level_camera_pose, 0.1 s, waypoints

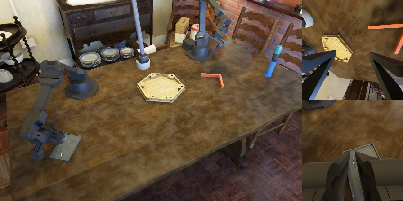R -430 803 679, 27 72 64, 91 3 -41, 10. L 352 666 1242, -48 85 -23, 86 39 -34, 66. Camera 1619, 0 66 75, 100 0 0
R393701420527572564591503459010 L588667561452585477586539466066

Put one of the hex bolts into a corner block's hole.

R392702420527571565592501461010 L588667561452585477585539466066
